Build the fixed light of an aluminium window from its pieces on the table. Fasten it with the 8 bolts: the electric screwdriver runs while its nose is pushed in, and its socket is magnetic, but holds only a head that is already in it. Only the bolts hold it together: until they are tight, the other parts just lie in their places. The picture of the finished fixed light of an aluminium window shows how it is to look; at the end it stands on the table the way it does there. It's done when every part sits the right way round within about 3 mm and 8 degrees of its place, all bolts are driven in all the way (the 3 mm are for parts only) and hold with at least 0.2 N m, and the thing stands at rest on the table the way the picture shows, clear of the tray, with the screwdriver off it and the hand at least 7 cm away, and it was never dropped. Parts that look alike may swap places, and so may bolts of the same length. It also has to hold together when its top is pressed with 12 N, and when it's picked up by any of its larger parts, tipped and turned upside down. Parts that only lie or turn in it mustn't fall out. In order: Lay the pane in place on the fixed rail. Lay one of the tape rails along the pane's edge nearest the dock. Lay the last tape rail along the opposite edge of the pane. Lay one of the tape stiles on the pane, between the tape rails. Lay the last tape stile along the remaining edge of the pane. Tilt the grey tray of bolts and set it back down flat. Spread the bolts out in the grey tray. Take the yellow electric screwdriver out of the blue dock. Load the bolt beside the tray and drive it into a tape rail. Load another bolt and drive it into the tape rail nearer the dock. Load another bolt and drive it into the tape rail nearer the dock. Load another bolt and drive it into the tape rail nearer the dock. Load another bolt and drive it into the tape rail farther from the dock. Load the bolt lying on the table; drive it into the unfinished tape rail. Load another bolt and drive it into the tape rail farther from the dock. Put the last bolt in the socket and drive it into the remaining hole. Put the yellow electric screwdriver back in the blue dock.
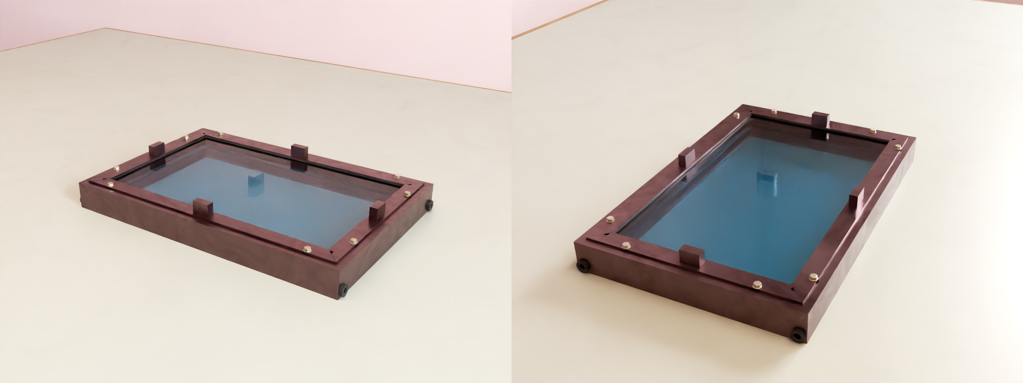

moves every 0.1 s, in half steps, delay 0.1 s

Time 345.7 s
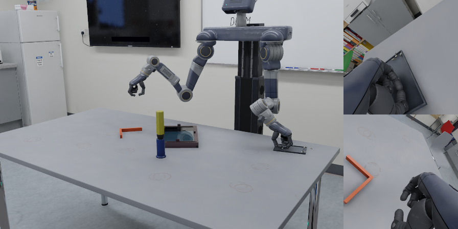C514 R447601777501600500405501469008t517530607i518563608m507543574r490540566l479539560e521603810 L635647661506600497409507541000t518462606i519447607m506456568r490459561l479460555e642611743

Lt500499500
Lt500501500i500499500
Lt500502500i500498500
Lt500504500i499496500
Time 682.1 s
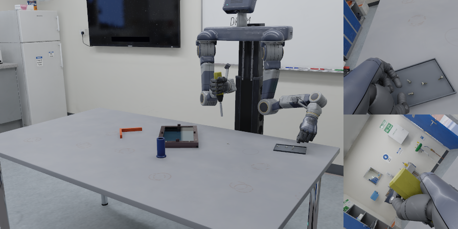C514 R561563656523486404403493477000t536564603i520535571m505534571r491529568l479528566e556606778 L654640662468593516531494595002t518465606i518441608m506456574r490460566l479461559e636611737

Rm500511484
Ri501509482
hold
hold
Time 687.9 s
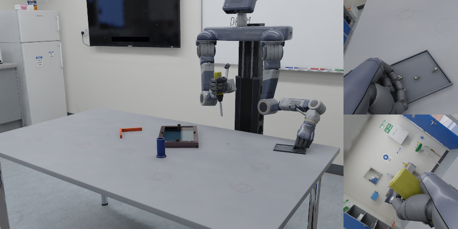C514 R561563656523486404403493477000t536564603i520535571m506534571r491529568l479528566e556606778 L651648663471594519540494592000t518461606i519448608m506456574r490460566l479461559e636611739

Rl499512479 Li500501500r500500498
Lm500500498
Rm499511485 Lr500500499
hold
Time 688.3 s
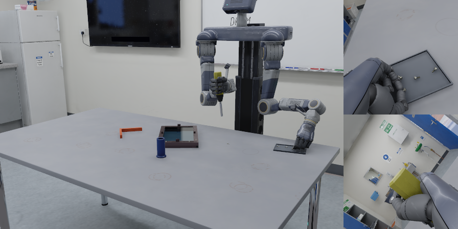C514 R561563656523486404403493477000t536564603i520535571m506534571r491529568l480528566e556606778 L651648663471594519540494592000t518462606i519448607m506456572r490460564l479461558e636611739

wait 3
Rm500511485
Lt500497499i500502499m500500499r500499499l500499499
Rl498512479 Lt500495498i500504498m500500497r500500497l500500498
L501496504r500500497l501499498
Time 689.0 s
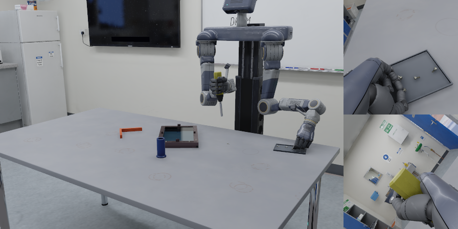C514 R561563656523486404403493477000t536564603i520535571m505534571r491529568l480528566e556606778 L651648663471594519540494592000t518462606i519448607m506456571r490459563l479460557e636611739

L501488504i501504498m500500497r500500497l501499498
L501478502m500500497r500500497l501499498
L500470500m500500497l500500498
L498476501i501505497m500500497r500499497l500500498
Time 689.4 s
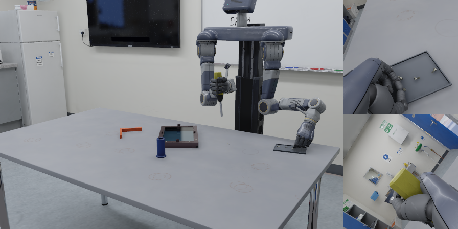C514 R561563656523486404403493477000t536564603i520535571m505534571r491529568l479528566e556606778 L651646664471594519540494591000t518461606i519448607m506456567r490459560l479460554e636611738

Lm500500497l500500498
Lm500499498l500499498
Lm500499498r500499499
hold
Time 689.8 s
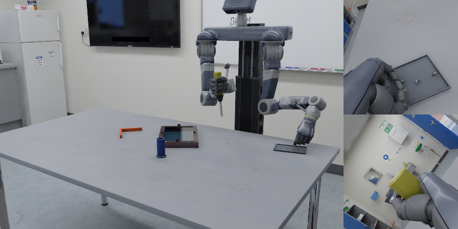C514 R561563656523486404403493477000t536564603i520535571m505534571r491529568l479528566e556606778 L651643663471594519540494591000t518461606i520448607m506455563r490458557l479459551e636611737

Lr499499499l500499499
Rl499512479
hold
Lt501495498
Lr500499500
L498494504499498498500
L487482506498490491500
L471466506494478484500
L454446505491466474500
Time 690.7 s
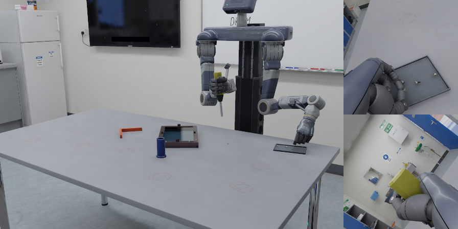C514 R561563656523486404403493477000t536564603i520535571m505534571r491529568l480528566e556606778 L650641664473595518537493593000t518461606i520448608m506455562r490457556l478458551e636611740

L439432505490460472500
L426428505490462479500
L417436504498470494500
Rl498512479 L414454504510486518500
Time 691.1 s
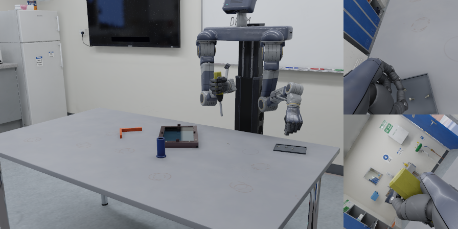C514 R560563656523485404403493477000t536564603i520535571m505534571r491529568l480528566e556606778 L635627664488599505507495600000t518461606i520448608m506455562r490457556l478458551e641610755

L416472503521504540500
L418486502524516553500
L422494503525522557500
L423496502525524560500
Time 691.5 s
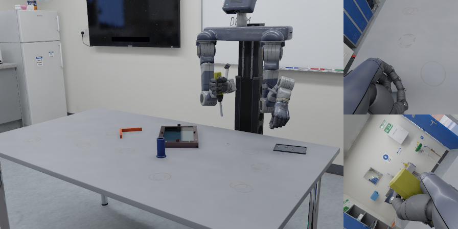C514 R560563656523486404403493477000t536564603i520535571m505534571r491529568l479528566e556606778 L618621664465592518511485598000t518461606i520448608m506455562r490457556l478458551e639611747

L425494501523524562500
L422494500525524560500
L420496502525522560500
L418496501525522560500
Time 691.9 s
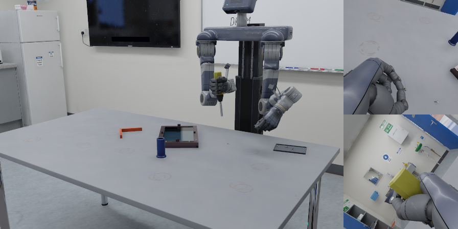C514 R561563656523486404403493477000t536564603i520535571m505534571r491529568l479528566e556606778 L600620665435563542537478590000t518461606i520448608m506455562r490457556l478458551e636611739

L416496503523522562500
L414498504523522562500
L416500503525522560500
L416500503523522559500
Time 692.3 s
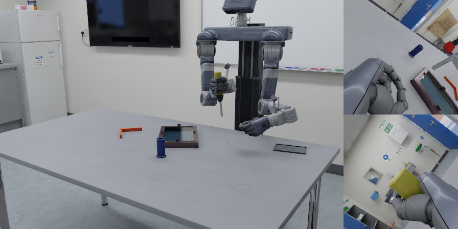C514 R561563656523486404403493477000t536564603i520535571m505534571r491529568l479528566e556606778 L581618667425521563561484577000t518460606i520448608m506455562r490457556l478458551e633610731

Rl499512479 L417498504522518554500
L431490508518514543500
L449482511510510528500t500496498
L470478515504504515500
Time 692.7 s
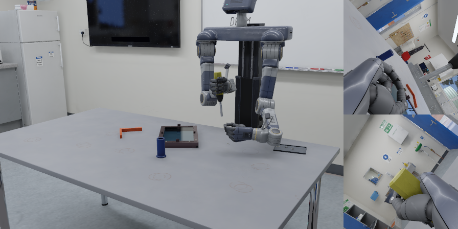C514 R560563656523486404403493478000t536564603i520535571m505534571r491529568l479528566e556606778 L564616668436481574576499565000t518460606i520448608m506455562r490457556l478458551e626606721

L486478514
L495486510
hold
L500498503
